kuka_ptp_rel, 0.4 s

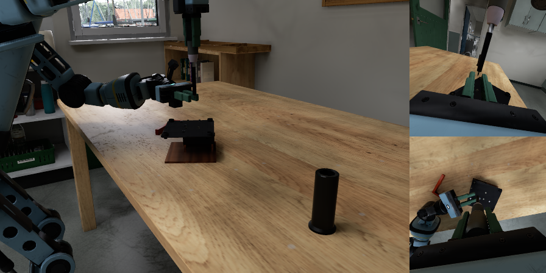R joints 127 46 -89 102 -79 99 56, 495 -237 308, 1 0 -100, 0 -100 0, 35. L joints 56 -7 -43 71 -83 43 -77, 496 -218 152, 9 -100 -1, -100 -9 0, 14. Torso joints 430. Base. Camera 51 -1098 356, 46 83 -31, 87 -49 -2

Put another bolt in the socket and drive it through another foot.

R: PTP_REL {A1 -0.55, A2 5.30, A3 0.46, A4 7.60, A5 0.16, A6 -0.37, A7 2.29}
R: GRIP(0.0)
L: PTP_REL {A1 -1.75, A2 11.03, A3 -0.28, A4 11.83, A5 -1.37, A6 1.83, A7 10.28}
L: GRIP(0.4)
